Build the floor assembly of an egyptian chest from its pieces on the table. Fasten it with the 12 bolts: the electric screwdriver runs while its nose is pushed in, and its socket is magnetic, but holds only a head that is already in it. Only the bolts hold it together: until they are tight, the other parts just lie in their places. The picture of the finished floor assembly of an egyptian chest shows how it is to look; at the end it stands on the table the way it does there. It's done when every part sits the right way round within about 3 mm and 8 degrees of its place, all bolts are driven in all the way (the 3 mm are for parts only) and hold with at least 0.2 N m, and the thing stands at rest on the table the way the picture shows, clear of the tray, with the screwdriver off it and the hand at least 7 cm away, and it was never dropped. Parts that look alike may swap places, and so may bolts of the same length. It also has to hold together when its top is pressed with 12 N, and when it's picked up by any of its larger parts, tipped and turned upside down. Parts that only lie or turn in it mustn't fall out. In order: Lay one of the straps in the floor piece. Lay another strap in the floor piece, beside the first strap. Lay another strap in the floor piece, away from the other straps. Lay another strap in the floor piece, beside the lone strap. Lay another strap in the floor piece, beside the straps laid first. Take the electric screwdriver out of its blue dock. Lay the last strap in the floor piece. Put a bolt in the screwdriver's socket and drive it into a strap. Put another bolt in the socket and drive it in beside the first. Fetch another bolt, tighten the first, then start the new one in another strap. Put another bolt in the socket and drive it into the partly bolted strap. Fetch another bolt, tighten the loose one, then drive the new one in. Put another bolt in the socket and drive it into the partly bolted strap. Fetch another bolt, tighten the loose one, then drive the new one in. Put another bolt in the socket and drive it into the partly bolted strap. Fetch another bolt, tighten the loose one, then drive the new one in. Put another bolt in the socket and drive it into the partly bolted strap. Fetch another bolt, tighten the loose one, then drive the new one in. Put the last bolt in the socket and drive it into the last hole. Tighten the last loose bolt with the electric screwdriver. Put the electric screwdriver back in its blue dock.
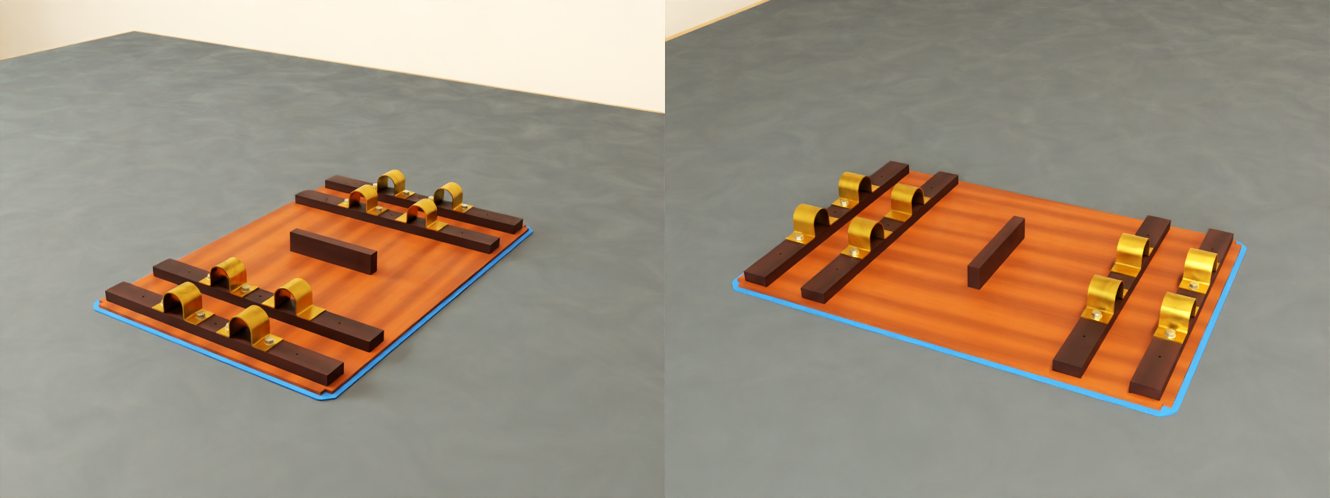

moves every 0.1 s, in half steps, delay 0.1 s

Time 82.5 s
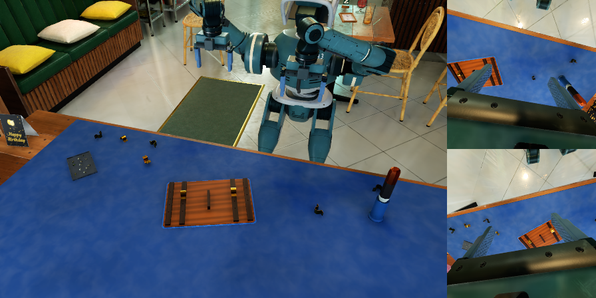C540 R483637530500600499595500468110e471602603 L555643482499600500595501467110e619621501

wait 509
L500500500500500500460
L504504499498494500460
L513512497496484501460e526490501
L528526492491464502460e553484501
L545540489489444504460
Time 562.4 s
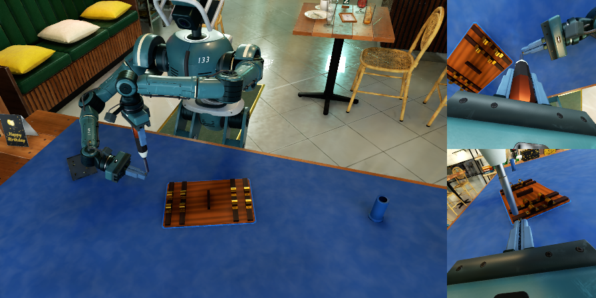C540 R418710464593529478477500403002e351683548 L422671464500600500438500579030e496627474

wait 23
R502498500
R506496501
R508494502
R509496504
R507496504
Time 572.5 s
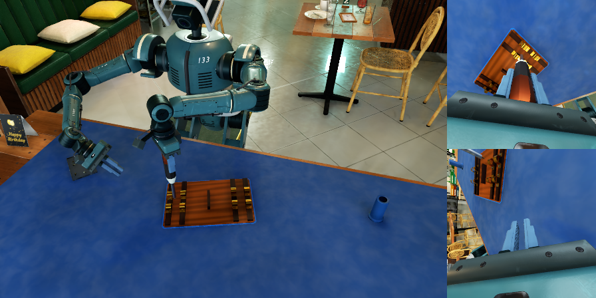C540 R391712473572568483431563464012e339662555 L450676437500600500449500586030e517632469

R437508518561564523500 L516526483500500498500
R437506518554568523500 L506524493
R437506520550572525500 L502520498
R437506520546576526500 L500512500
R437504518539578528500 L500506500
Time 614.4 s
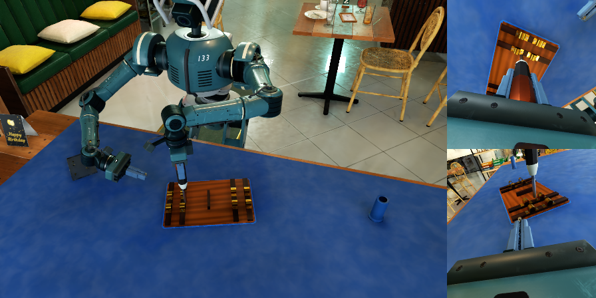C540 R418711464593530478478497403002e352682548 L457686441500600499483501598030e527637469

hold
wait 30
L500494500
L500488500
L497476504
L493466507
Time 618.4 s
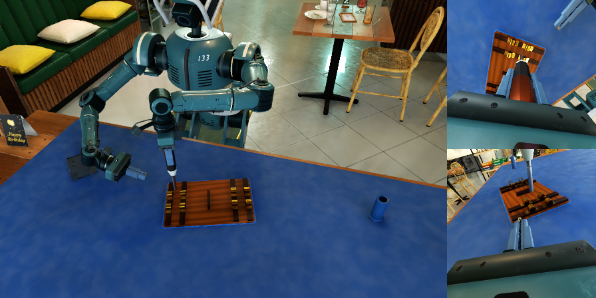C540 R418711464593530478478497403002e352682548 L444675449500600500488500599030e516631469

L418472553500510500500
L422476551500510500500
L430480545500510502500
L446488534500508502500
L465498523
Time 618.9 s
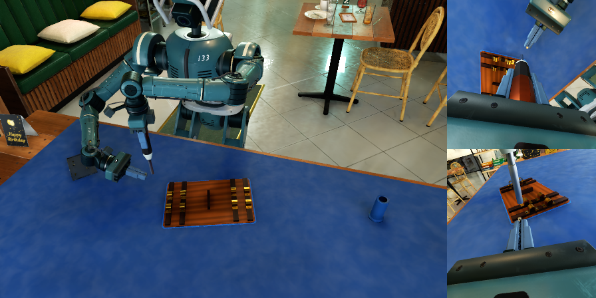C540 R418711464593530478478497403002e352682548 L425669461500600500496500600030e500627472

L483504513500502500500
L495506505
L500504500
hold
hold
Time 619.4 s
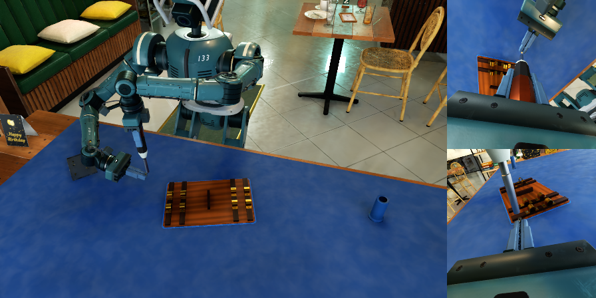C540 R418711464593530478478497403002e352682548 L422671463500600500498500600030e496628473

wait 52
R502498500
R504496499
R506494499
R510494500
R508496502
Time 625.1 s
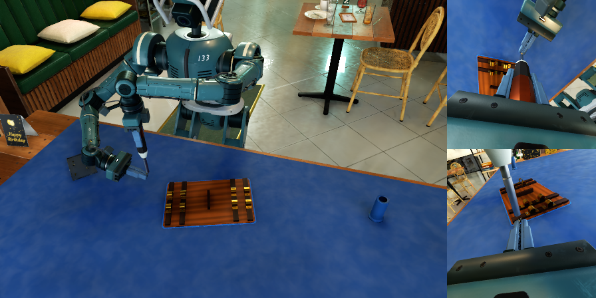C540 R419710463593530478478497403002e352682548 L422670463500600500498500600030e496628473

R506494501
hold
R500496500
R500496502
hold
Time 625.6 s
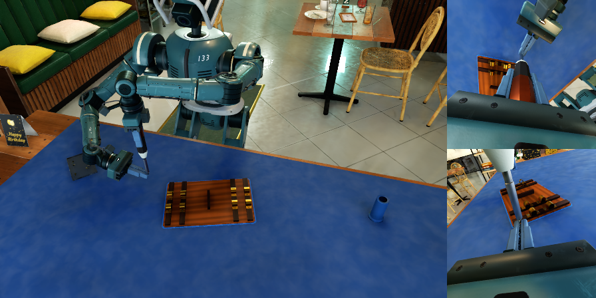C540 R420709464593530478478497403002e352682547 L422670463500600499498501600030e496628473

R500496500 L500498500500502500500
L500500500500508500500
L500500500500514500500
L500500500500518500500
L500500500500516500500
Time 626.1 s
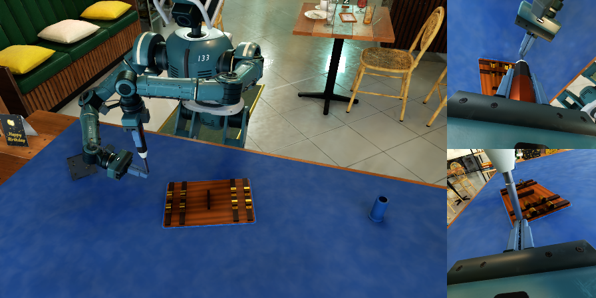C540 R420708464593530478478497403002e351682548 L422670463500600500505500600030e496628473

hold
hold
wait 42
R500500500500500500514
R500500500500500500510
hold
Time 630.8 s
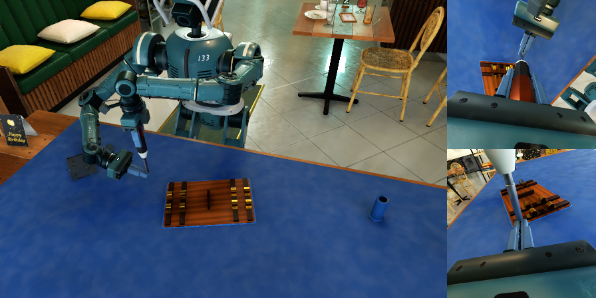C540 R420708464593530478478497403002e351682548 L422670463500600500511500599030e496628473

hold
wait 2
R498500502 L504496499
R491502502 L509494498
R478504506498500502500 L519494496
R465506511497498505500 L537494491
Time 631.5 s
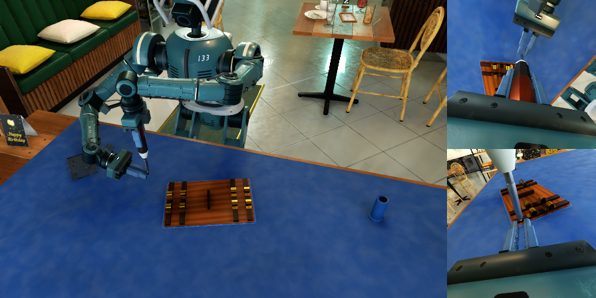C540 R419708464593530478478497403012e351682549 L423670463500600500511500599030e498628473

R449508520493494513500 L556496485
R433510527487492524500 L573500480e572498486
R419512535481486535500 L584504478
R412510541476480546500 L589506475
R407510544473476550500 L593508476
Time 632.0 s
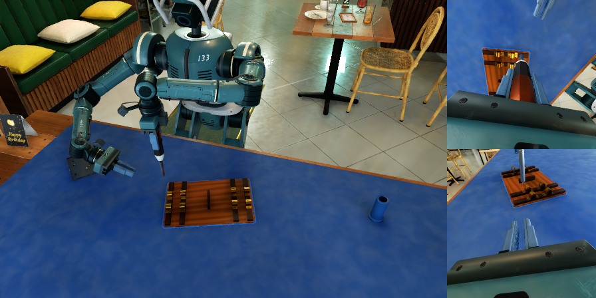C540 R401711471586548481489480403012e343674556 L442671458500600499511501599030e518629469

R405512546475472552500e471450533 L593508476
R405512546479468551500 L591506476
R403510545482466549500 L591508474
R404510548484464548500 L591508474
R404508548486460548500 L591506476
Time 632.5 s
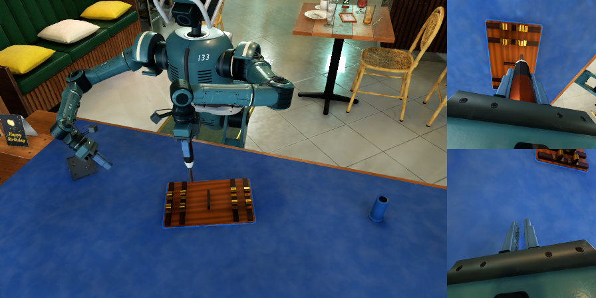C540 R377713482562577487526464410012e338665564 L465673452500600500511501599030e537632471

R402508547490458549500 L590506478
R401508545494458548500 L590508478
R401508545497458544500 L586510477
R405506546499456543500 L576510479
R416508542503460537500 L559514483
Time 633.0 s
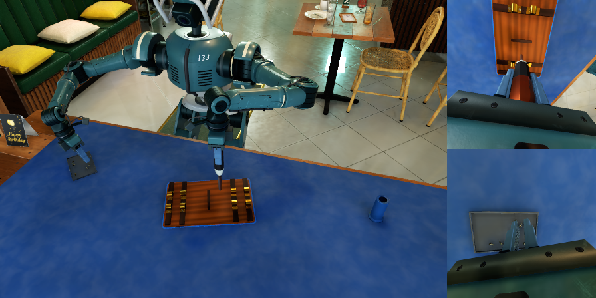C540 R350715494526597496571478433012e335658572 L490676445500600500511501599030e556636478

R432512531504468529500 L539522490
R453518521504480521500 L522526494
R475522511502490513500 L509526498
R491520504501496504500 L500520500e504500503
R498514500e501498496 L500512500
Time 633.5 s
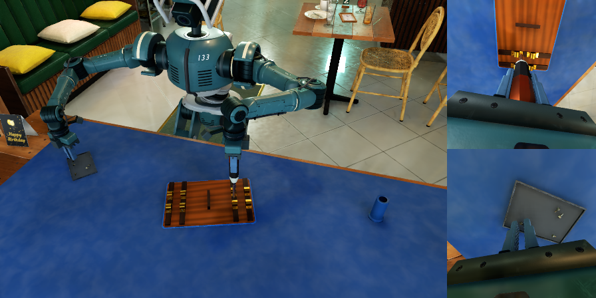C540 R334718502502600502589500454012e334656576 L500683442500600500511500599030e563639482

R500508500 L500504500
hold
hold
hold
hold
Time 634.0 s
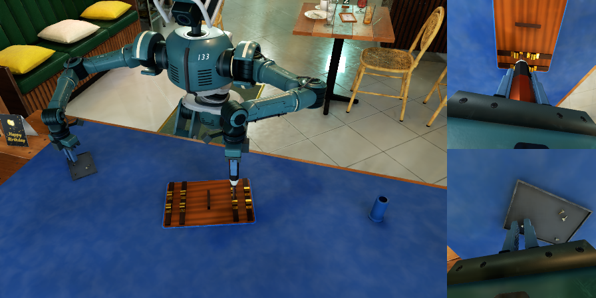C540 R334720502501600503589500454012e334656575 L500685442500600500511500599030e563638482

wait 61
L500500500
L500504498
L500504498
L500502500
L500502502
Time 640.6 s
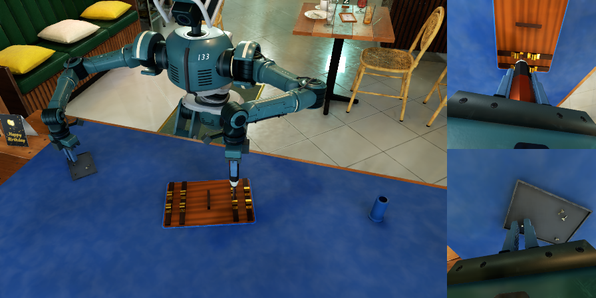C540 R334720502501600503589500454012e334656575 L500686442500600500511500599030e563639482

L502502500
L502502500
L500502500
L500502500
L500502500
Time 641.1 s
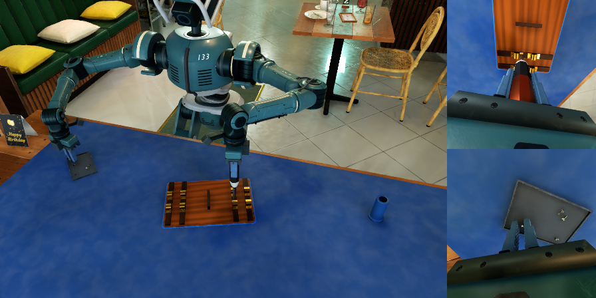C540 R334720502501600503589500454012e334656575 L500687442500600500511500599030e563639482

L500502500
L500504500
L500498500
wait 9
R502504502
R502508502
R500508500
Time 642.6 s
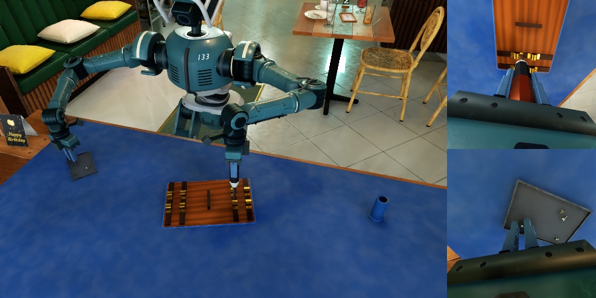C540 R334721502501600503589500454012e334656575 L500687442500600500511500599030e563639482

R500508500
R500508500
hold
R500502500
R500502500500500500495
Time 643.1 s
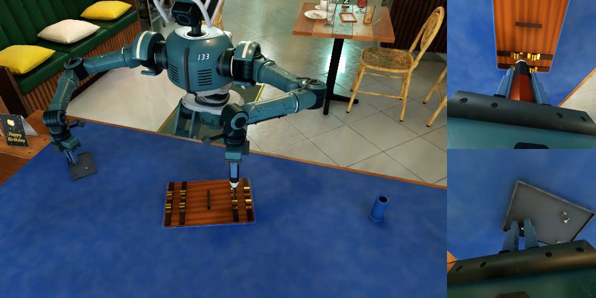C540 R334723502501600503589500454012e334657575 L500687442500600500511500599030e563639482

hold
hold
hold
R502502500500500500497
hold
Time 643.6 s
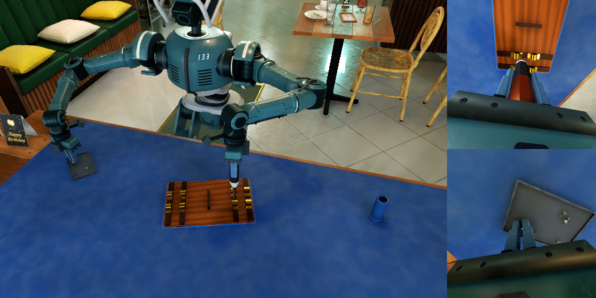C540 R334723502501600502589500454006e334657575 L500687442500600500511500599030e563639482

R500502502
R500502502500500500506
hold
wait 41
R500498500 L500502500
R500494500 L500504502
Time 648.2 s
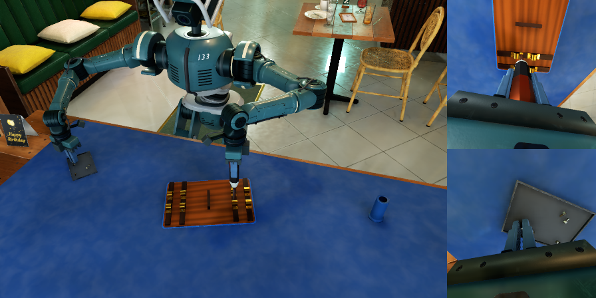C540 R334723502501600502589500454006e334657575 L500687442500600500511500599030e563639482

R504488501 L500508500
R510482502 L500510500
R522484502 L500510500
R532488503
R534498503
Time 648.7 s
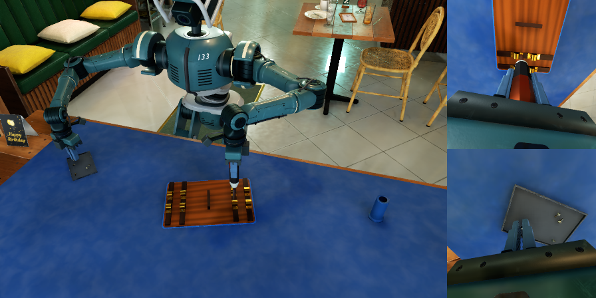C540 R337720502501600502589500454006e334656576 L500688442500600499511501599030e563639482

R532506504
R522514502
R510516500
R504514501 L500508500
R502510500500500500514
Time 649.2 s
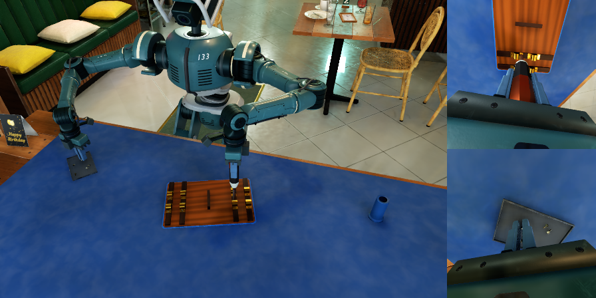C540 R344721503501600502589500454006e334657576 L500688442500600499511501599030e563639482

R500504500500500500506 L500504500
L500502500
L500502500
hold
hold
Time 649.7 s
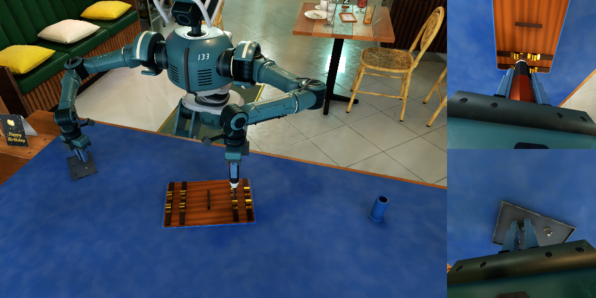C540 R344723503501600502589500454012e334657576 L500687442500600499511501599030e563639482

hold
R500498498
R500494498
R499490496496490501500
R498488491494478501500
R497492483491464502500
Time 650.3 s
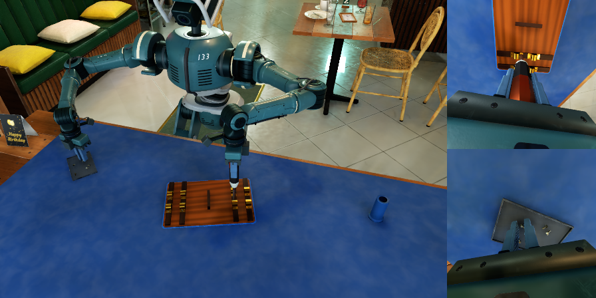C540 R344721503501600501591499459012e334657576 L500687442500600500511501599030e563639482

R495498476489452504500
R496500481489458504500
R498500487493472503500
R499500494498486502500
hold
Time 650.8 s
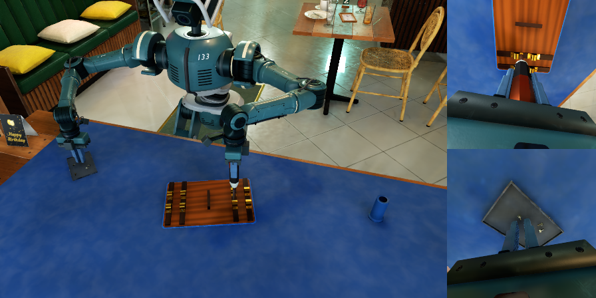C540 R343720498499600493600500492012e334656577 L500687442500600499511501599030e563639482

hold
hold
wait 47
R498500500500508500500 L500502500500498500500
R498502502498518500500 L500502500500492500500
R498502502498522500500 L500500500500492500500
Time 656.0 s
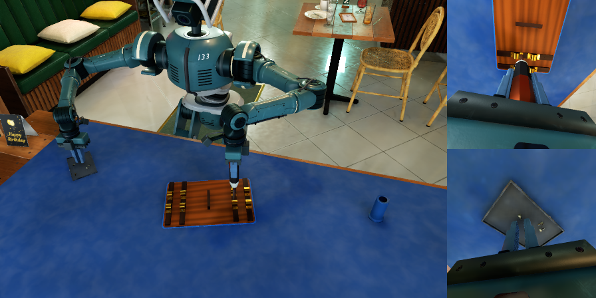C540 R343720498499600493599500488012e334657576 L500687442500600500509500600030e563639482

R500500502500524500500 L500498500
R500502500500518500500 L500494500
R500506500 L500490500
R500508502 L506488501
R500508502 L514488501
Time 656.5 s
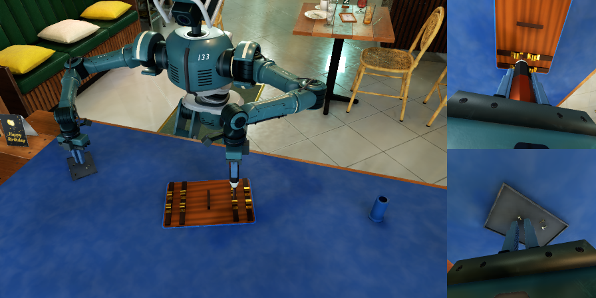C540 R343721498498600492596500473012e334657577 L500686442500600500506500600030e563639482

R500506500 L514494501
R500506500
hold
R500502500
R500502500500500500488
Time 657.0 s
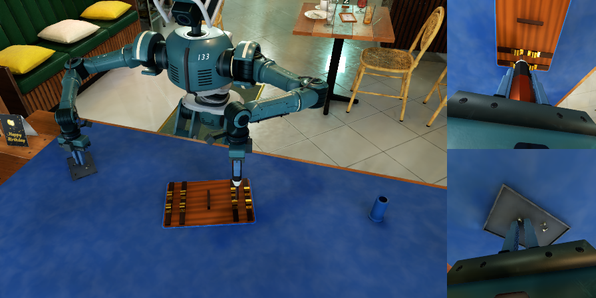C540 R343723499498600492596500474012e334657577 L502686442500600500507500600030e565639483

hold
hold
hold
hold
hold
